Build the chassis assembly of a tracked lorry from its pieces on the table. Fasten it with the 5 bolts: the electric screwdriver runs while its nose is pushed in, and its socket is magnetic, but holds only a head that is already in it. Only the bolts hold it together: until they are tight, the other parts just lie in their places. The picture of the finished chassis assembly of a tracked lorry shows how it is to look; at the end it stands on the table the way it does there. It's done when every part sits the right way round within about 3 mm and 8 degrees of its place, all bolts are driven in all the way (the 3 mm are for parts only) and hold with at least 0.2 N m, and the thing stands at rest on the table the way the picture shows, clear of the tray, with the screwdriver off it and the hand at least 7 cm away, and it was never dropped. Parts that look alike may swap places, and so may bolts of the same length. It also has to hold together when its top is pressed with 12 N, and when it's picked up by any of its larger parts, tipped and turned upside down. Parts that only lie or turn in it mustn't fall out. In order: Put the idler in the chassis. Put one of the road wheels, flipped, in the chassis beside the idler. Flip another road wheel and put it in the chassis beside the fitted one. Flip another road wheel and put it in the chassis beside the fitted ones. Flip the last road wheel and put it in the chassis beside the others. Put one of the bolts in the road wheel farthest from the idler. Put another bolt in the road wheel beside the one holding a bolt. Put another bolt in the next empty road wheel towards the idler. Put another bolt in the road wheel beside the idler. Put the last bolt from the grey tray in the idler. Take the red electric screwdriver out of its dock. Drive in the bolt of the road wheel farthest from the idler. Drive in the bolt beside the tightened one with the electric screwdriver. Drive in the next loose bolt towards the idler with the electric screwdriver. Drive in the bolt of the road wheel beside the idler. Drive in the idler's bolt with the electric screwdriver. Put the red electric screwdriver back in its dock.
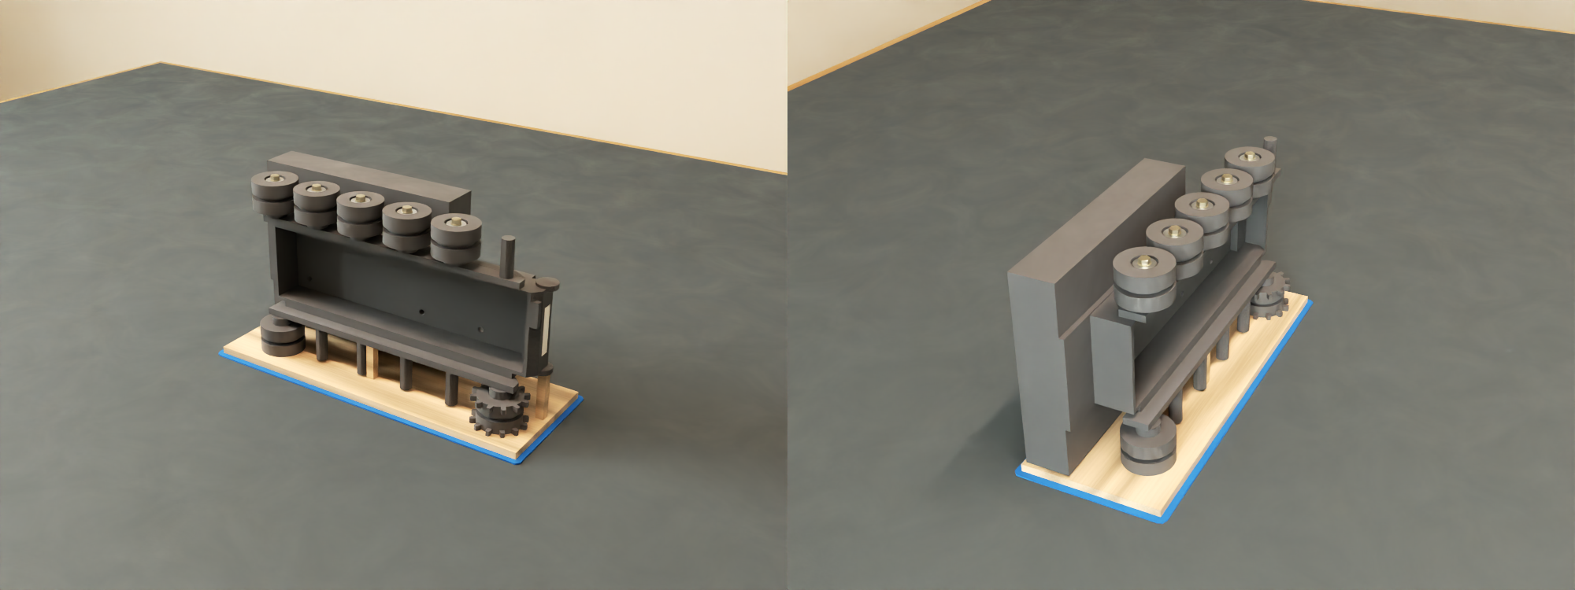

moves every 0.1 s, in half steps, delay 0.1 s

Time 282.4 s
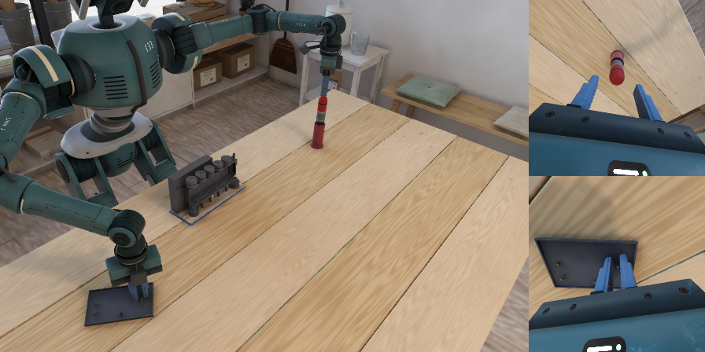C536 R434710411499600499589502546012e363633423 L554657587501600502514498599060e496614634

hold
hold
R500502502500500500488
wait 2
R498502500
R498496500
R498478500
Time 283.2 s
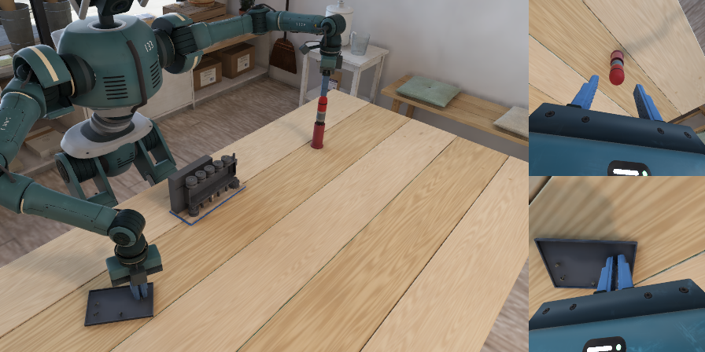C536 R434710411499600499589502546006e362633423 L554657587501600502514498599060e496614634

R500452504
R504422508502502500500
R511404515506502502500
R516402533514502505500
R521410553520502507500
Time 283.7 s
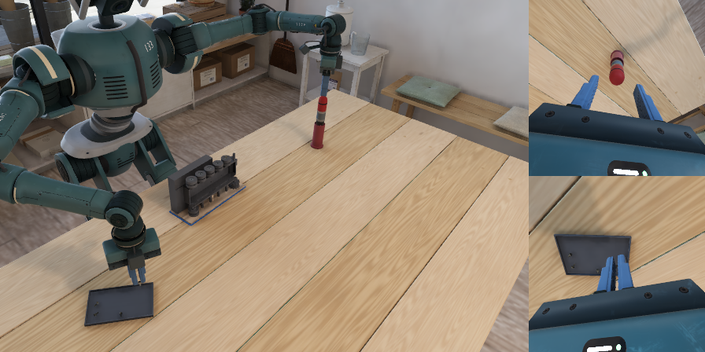C536 R436693414498600502589501545006e362626422 L554656587501600502514498599060e496614634

R526422569525502511500
R531438584531502512500
R536454596535504514500
R538466604537506514500
R537476606539504514500e559506512
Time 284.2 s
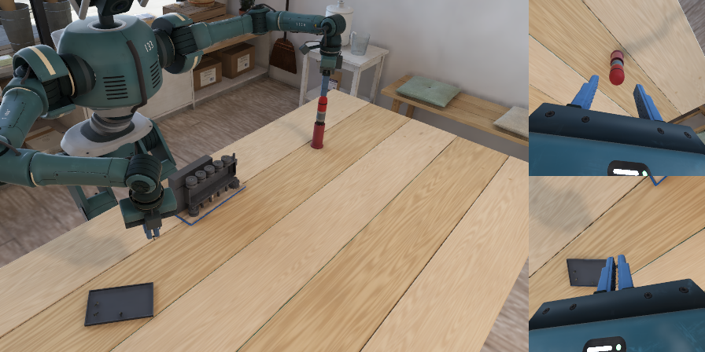C536 R443676435489595528590498543006e374624423 L554657587501600502514498599060e496614634

R539482608539504516500 Le500500500
R541484608539504516500e563518518
R543484610539504516500
R543478610539504516500
R541480610539504516500
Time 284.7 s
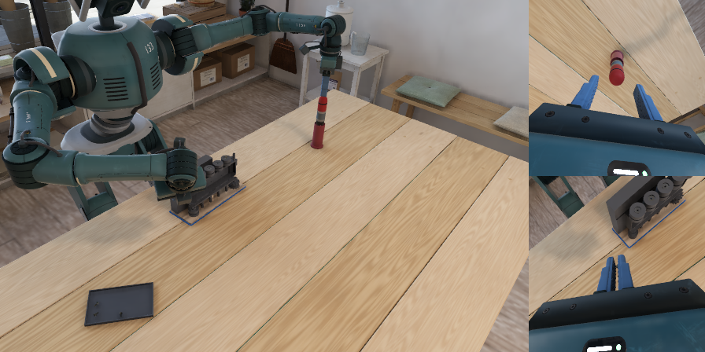C536 R454671464478578559592497539006e391629429 L554657587501600502514498599060e496615634

R538482604539504516500
R540482602539504516500
R544482603539504518500
R546482603537504518500e559532552
R542490600537502516500
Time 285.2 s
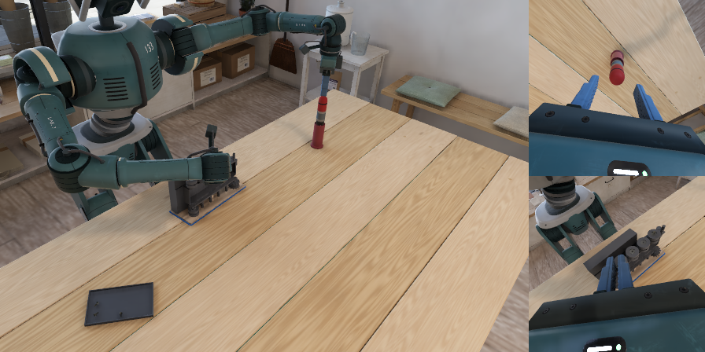C536 R465666492470548582594499535006e407639440 L554656587501600502514498599060e496614634

R535502584533502514500
R523526555521502509500
R512536527508502504500
R503532510
R500520502500500500500
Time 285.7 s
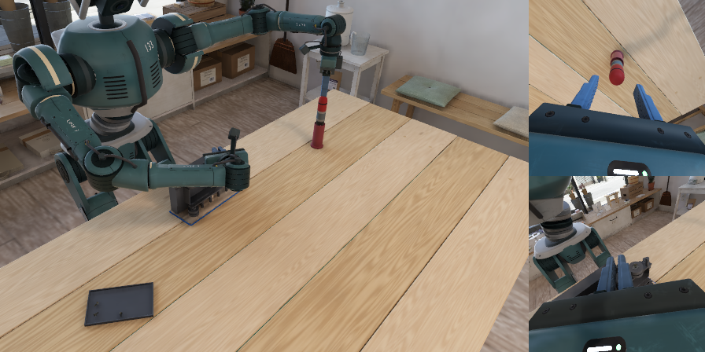C536 R471671507467528590594501534006e413647450 L554657587501600502514498599060e496614634

R500512500
R500508500
R500506500
hold
R500502502
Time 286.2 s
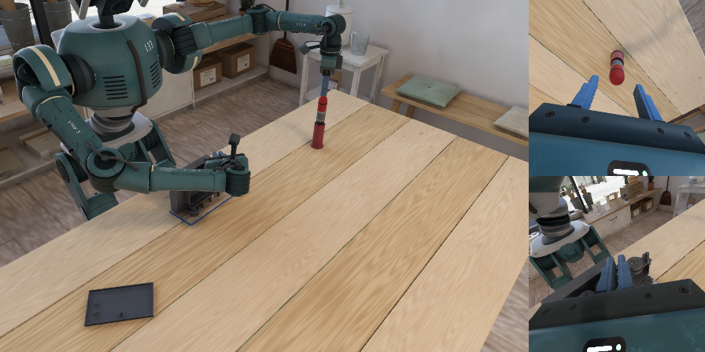C536 R471673507467528590594501534006e413647450 L554656587501600502514498599060e496614634

hold
R500500500
hold
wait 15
R500502500
R500506498
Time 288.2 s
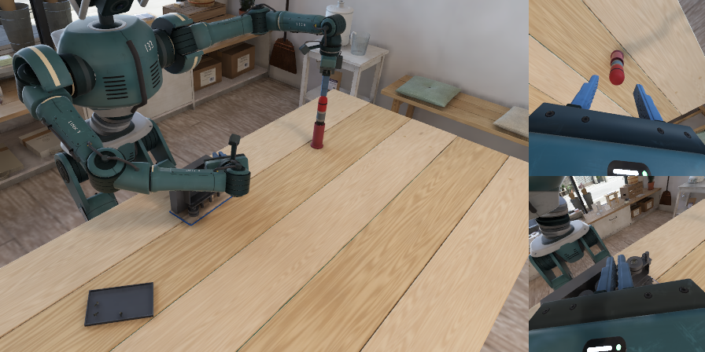C536 R471674507467528590594501534006e413648450 L554657587501600502514498599060e496614634

R500510498
R500510498
R500506500
R500504500
hold
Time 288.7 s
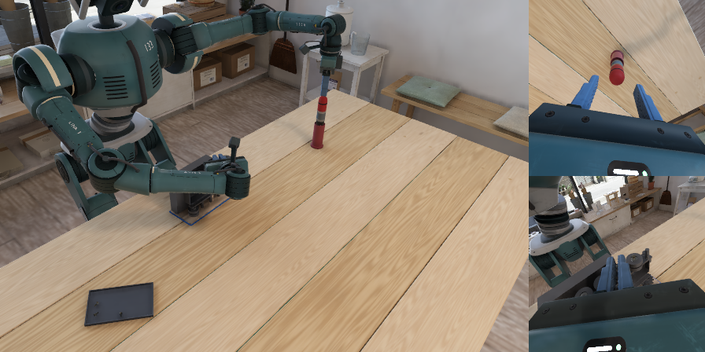C536 R471675507467528590594501534006e414648451 L554657587501600502514498599060e496614634

R502504500
hold
R498504502
hold
R498504498
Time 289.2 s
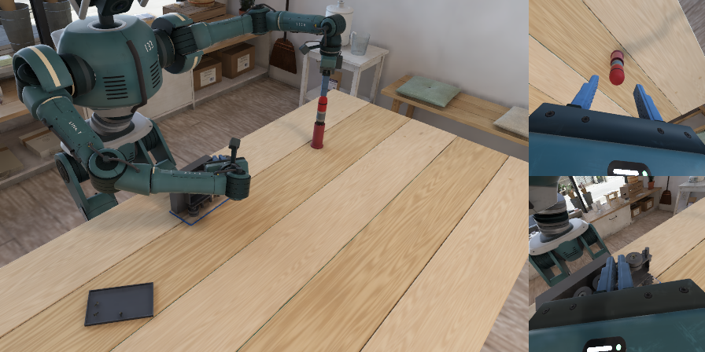C536 R471676507467528590594501534006e414649451 L554657587501600502514498599060e496614634

hold
R500504498
R502504500
R500504500
R500506500
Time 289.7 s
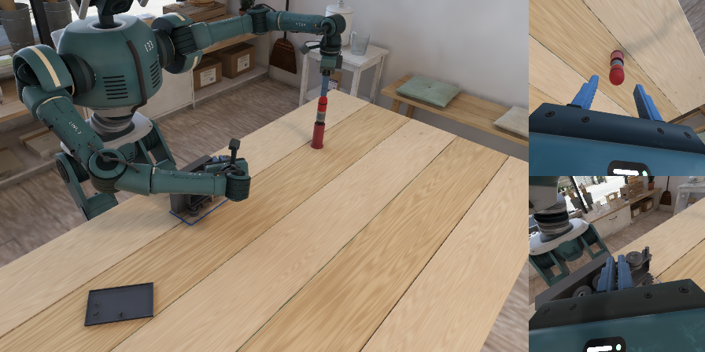C536 R471676507467528590594501534006e414649452 L554656587501600502514498599060e496614634

hold
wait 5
Re493536516
hold
hold
hold
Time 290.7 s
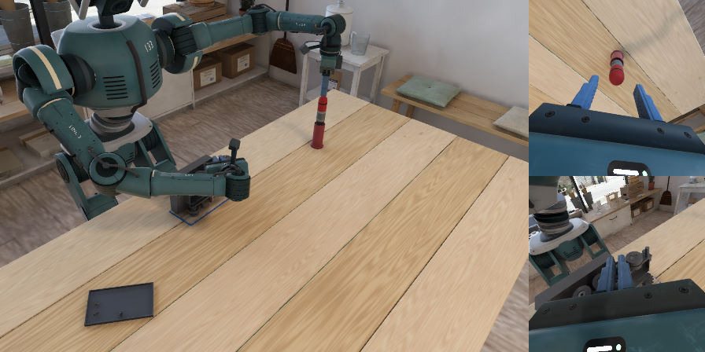C536 R471676507467528590594501534006e413653454 L554657587501600502514498599060e496614634

hold
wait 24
R500506500498500500514
R500506500498500500506
hold
hold
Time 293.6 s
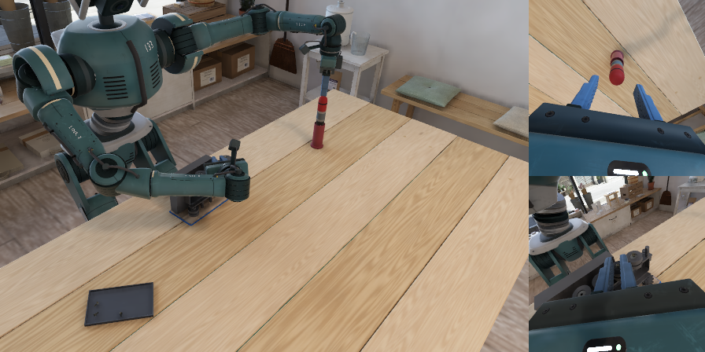C536 R471677507467528590594501534012e413653454 L554656587501600502514498599060e496614634

R502496492
R507484478
R511466455
R510452433496500498500
R503454412490500497500
R494468398482500493500
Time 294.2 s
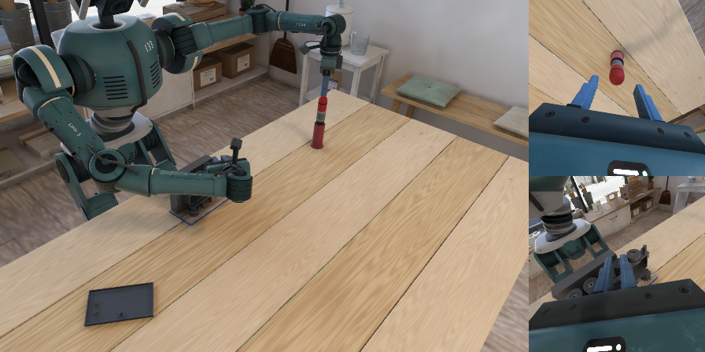C536 R473671498467529590594501534012e414648452 L554657587501600502514498599060e496614634

R479492393475500491500
R464512396469500488500
R452530401465498488512e444470441
R450540403461498486500
R448542405461500486500e435472448
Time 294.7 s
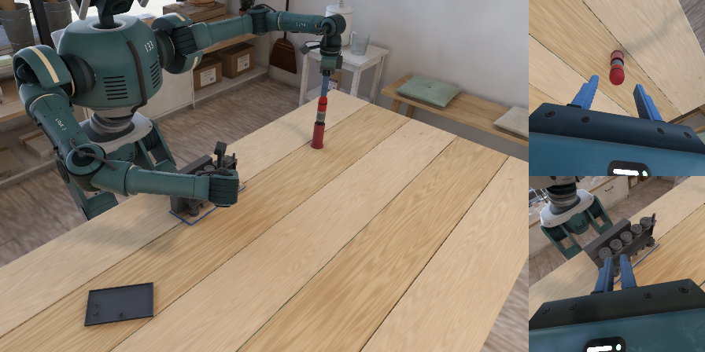C536 R465671469471555578594501534017e403637437 L554657587501600502514498599060e496615634

R444542407461500486500
R442542407461500486500
R442544405461498486500
R442542403461498488500
R440542402461500488500
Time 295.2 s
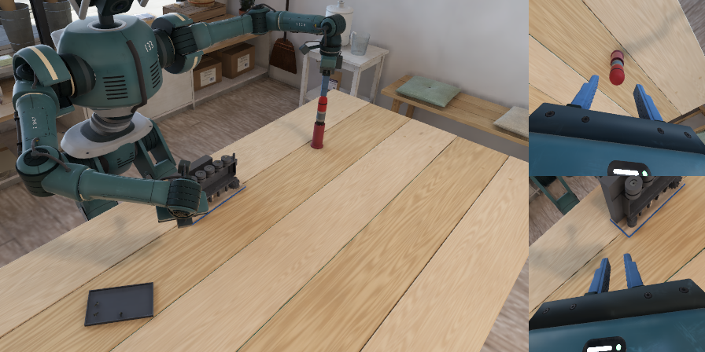C536 R450682444480582554594500534024e384633427 L554657587501600502514498599060e496614634

R440540400461500486500
R440538400461500486500
R444532401461498486500
R446524403461498488500
R448528407463500488500
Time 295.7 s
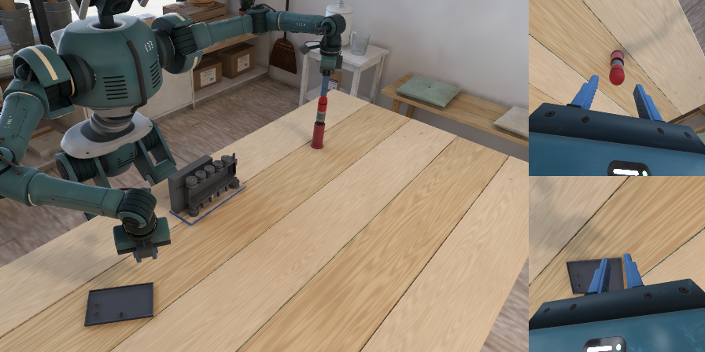C536 R435691417491597522594501534024e364631423 L554656587501600502514498599060e496614634

R451544415467500488500
R462556434473500492500
R478560461484500495500
R493550484
R500532494
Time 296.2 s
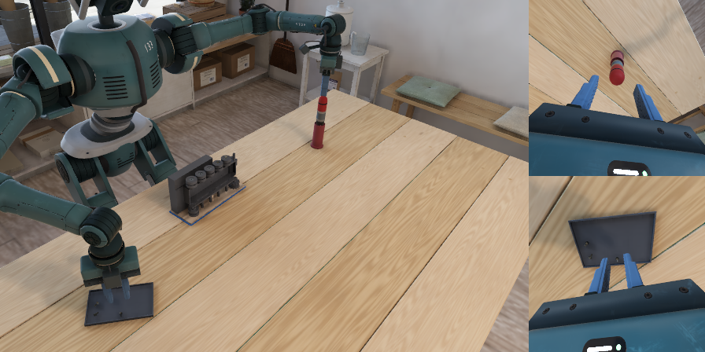C536 R425703401499600499594502534024e355634423 L554656587501600502514498599060e496614634

R502514498
R502508498
R502508500
R500506500
R500504500
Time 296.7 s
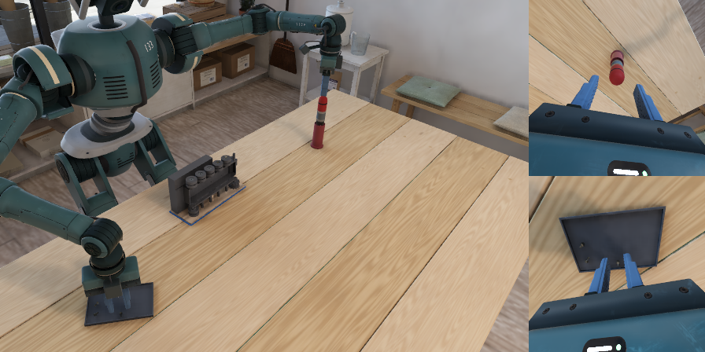C536 R426707400499600499594502534024e355635423 L554656587501600502514498599060e496614634

hold
hold
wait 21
R500500500500502500488
R500502500500508500500
R500504500500514500500
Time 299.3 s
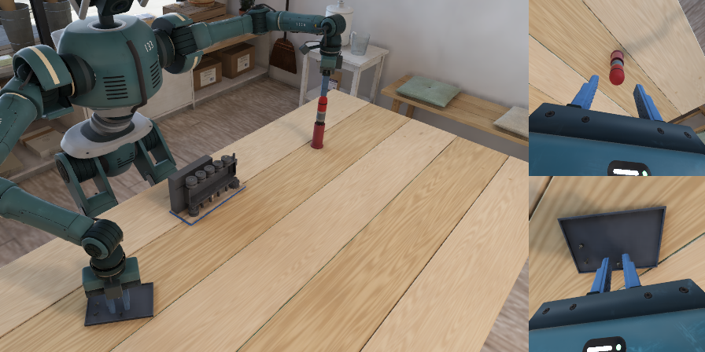C536 R426707400499600499595502532012e356635423 L554657587501600502514498599060e496614634

R502504498500516500500
R502504498500518500500
R500504500500518500500
R500506500500516500500
R502508500500510500500
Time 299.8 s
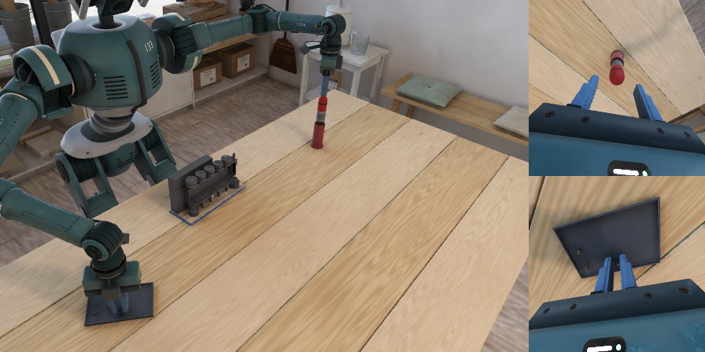C536 R426708400498600499599502517012e356636423 L554656587501600502514498599060e496614634

R502510500
R502510500
hold
R500502498
R498504498
R498506498
R500500500
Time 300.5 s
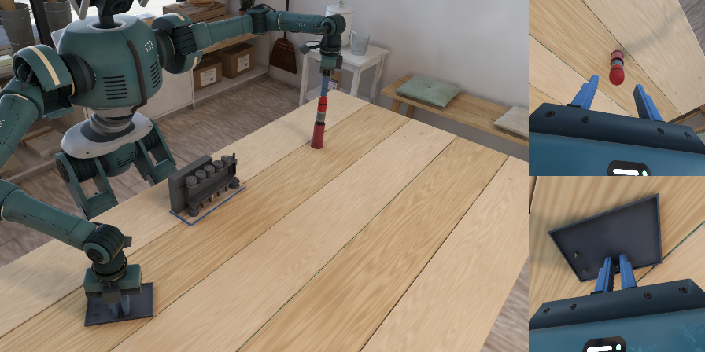C536 R426710399499600499599502515012e357636424 L554657587501600502514498599060e496614634

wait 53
R498502498
R498502498500500500488
hold
hold
hold
R502498500
